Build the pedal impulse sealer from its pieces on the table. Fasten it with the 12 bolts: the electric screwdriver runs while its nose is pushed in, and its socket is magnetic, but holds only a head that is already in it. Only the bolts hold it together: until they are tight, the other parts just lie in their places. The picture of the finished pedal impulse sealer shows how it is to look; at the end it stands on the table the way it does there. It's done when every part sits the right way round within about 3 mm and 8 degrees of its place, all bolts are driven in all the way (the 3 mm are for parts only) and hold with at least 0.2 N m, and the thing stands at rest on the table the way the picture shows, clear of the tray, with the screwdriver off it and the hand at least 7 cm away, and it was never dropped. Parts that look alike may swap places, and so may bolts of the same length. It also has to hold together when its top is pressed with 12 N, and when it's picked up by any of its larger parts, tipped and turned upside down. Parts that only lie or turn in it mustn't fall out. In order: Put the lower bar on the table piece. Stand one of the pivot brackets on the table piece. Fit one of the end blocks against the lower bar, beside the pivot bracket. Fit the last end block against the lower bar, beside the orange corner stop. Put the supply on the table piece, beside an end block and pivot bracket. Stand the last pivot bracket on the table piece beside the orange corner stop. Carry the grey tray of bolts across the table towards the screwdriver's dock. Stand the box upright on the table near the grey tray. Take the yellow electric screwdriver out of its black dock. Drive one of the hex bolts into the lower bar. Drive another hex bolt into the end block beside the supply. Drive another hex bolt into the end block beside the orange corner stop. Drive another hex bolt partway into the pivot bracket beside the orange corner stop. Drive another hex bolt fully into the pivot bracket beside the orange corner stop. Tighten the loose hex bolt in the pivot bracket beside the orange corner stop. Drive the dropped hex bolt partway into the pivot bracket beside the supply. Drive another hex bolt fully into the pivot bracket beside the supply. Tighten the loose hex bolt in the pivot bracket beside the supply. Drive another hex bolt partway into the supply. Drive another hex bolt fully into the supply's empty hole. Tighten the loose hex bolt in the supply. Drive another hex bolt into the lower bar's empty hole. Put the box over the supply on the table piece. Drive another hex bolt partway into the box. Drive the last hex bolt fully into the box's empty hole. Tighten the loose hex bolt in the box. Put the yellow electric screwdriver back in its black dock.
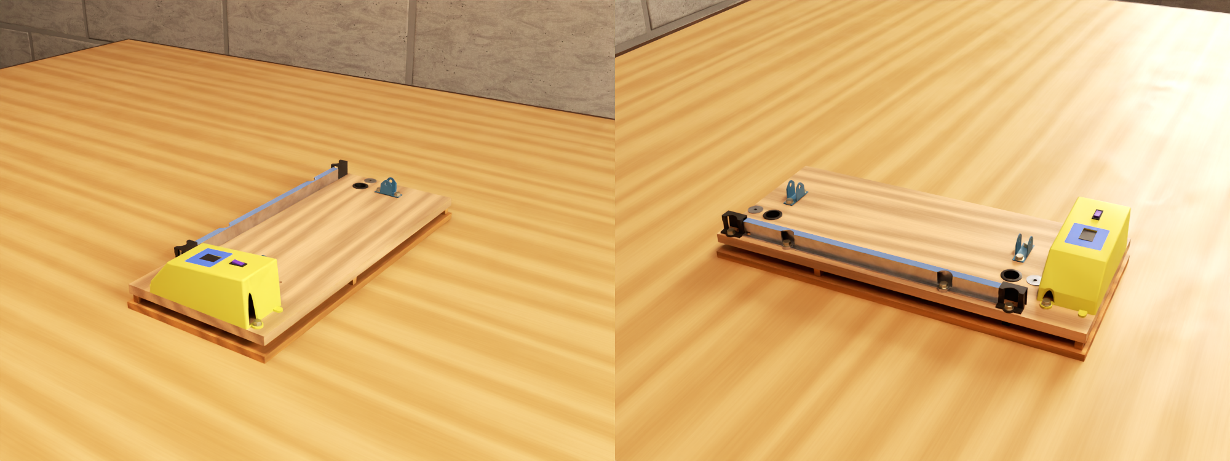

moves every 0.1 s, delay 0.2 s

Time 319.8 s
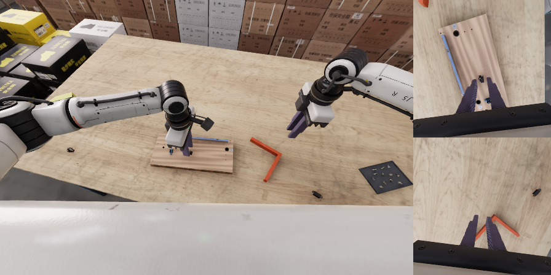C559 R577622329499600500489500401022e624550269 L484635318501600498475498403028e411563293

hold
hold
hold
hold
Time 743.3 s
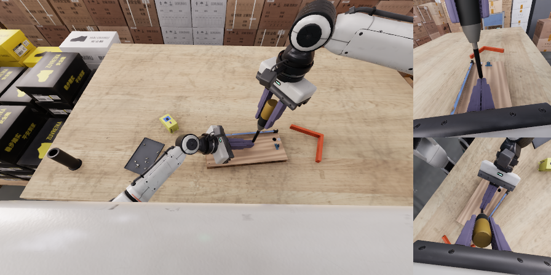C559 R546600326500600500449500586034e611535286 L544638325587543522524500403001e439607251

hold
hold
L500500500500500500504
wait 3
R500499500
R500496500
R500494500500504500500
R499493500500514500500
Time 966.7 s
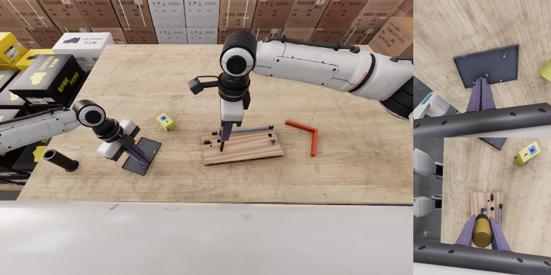C559 R516609321500600500502500600034e588545298 L444646310529595490538498593002e377557266

L521482481514513498500
L529483476518517498500
L536487476520519499500
L541490478520520499500
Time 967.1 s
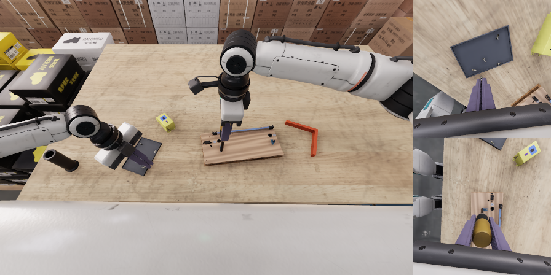C559 R516609321501600500502500600034e588545298 L451638304530595502552482583002e374554261

L545493482521520500500
L548496485521519502500
L549497492521518503500
L549498498522518503500
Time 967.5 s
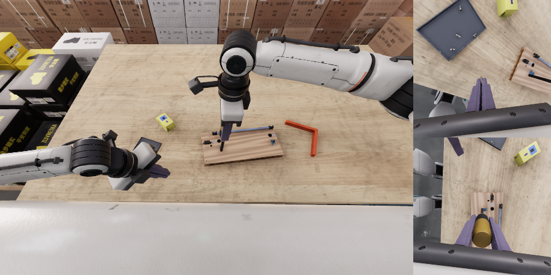C559 R516609321501600500502500600034e588545298 L469635294534591522573459554002e375558261

L549499502522517505500
L549499506522516506500
L549498512522516507500e550525525
L548497516522516508500
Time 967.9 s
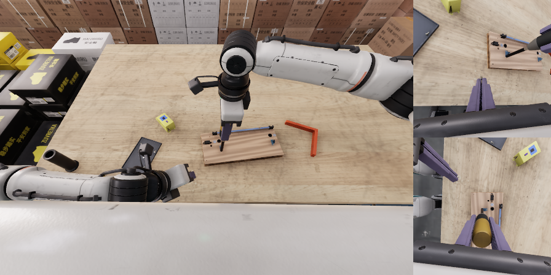C559 R516609321501600500502500600034e588545298 L492634293537583542586453517002e390574270

L546498522523515509500
L544499526523515510500
L541502530523514512500
L537506533523513512500
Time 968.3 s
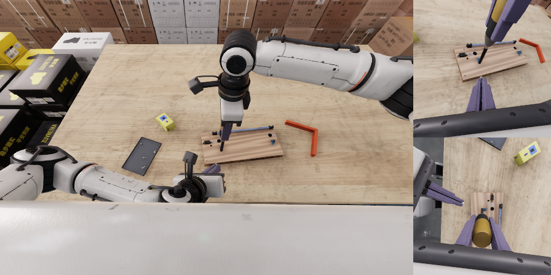C559 R516609321501600500502500600034e588545298 L513633301539570560592465481002e413583280

L530509530520512511500
L522511525516509509500
L512512516510505506500
L504511508504503503500
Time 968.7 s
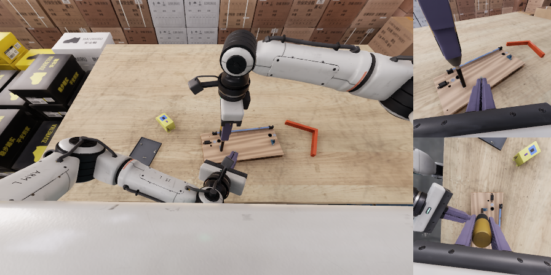C559 R516609321500600500502500600034e588545298 L528636314540555573590492456002e431583286

L500508502
R500499500 L499505501
R500497500
R500494500
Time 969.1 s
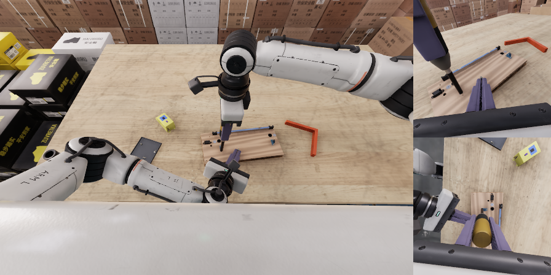C559 R516609321501600500502500600034e588545298 L530640317541552575588499453002e435584286

R500489500
R500486500
R499488501
R499490502
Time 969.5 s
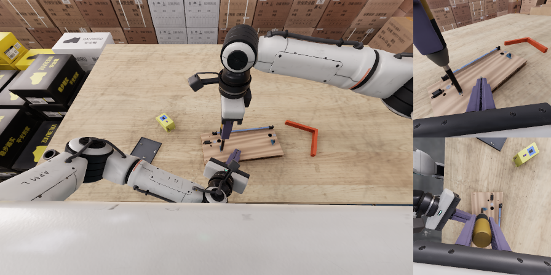C559 R516606321501600500502500600034e588544298 L530640317541552575588499453002e435584286

R499493506
R499497510
R499502511
R499507509
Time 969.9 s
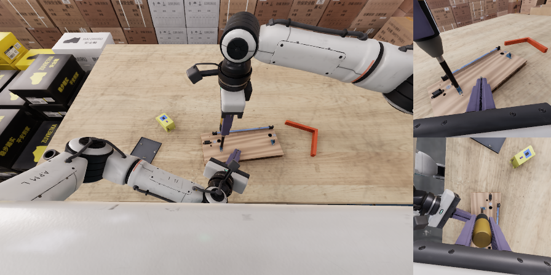C559 R516603322501600500502500600034e587542299 L530640317541552575588499453002e435584286

R500508505
R500506502
hold
hold
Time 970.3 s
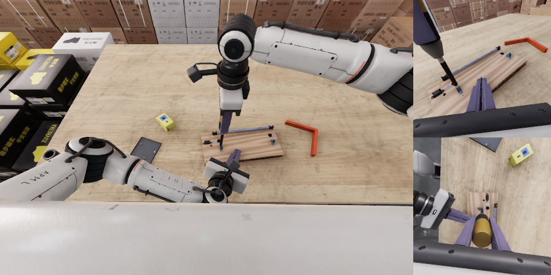C559 R516606325501600500502500600034e586543299 L530640317541552575588499453002e435584286

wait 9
R500500500
R500502500
R500504500
R500504500
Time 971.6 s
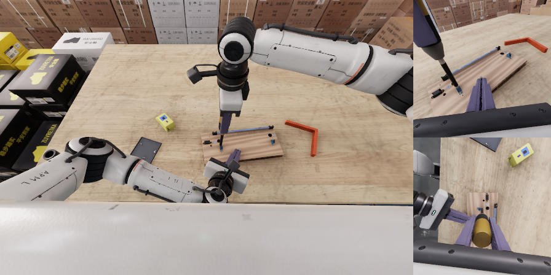C559 R516606326501600500502500600034e586543299 L530640317541552575588499453002e435584286

R500503500
R500504500
R500505500
R500505501
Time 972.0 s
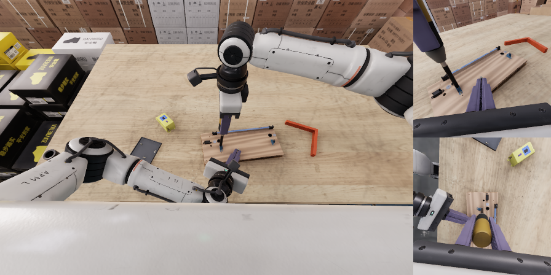C559 R516608326501600500502500600034e586544299 L530640317541552575588499453002e435584286

R500505501
R500504500
R499502499
R500502499
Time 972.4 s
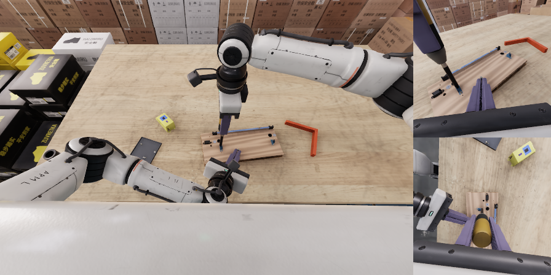C559 R516609326501600500502500600034e586545299 L530640317541552575588499453002e435584286

R501502499
hold
R501502500
R501501500
